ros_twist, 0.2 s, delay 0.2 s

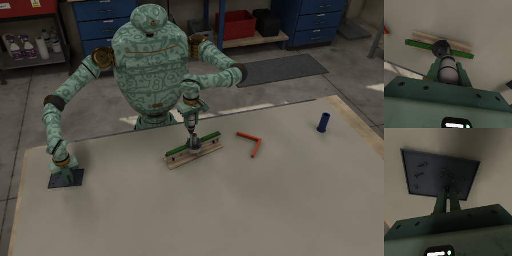R 514 -478 20, 0 -1 -100, -22 98 -1, 9. L 504 95 218, 0 0 -100, 26 -97 0, 36. Base. Camera 1556 -194 1159, -72 20 -66, 27 96 0

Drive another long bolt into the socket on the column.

right_twist: {linear: {x: 0.000, y: -0.001, z: -0.011}, angular: {x: 0.00, y: 0.00, z: 0.00}}
right_gripper: {position: 0.010}
left_twist: {linear: {x: 0.000, y: 0.000, z: -0.007}, angular: {x: 0.00, y: 0.00, z: 0.00}}
left_gripper: {position: 0.026}
cmd_vel: {linear: {x: 0.000, y: 0.000}, angular: {z: 0.00}}
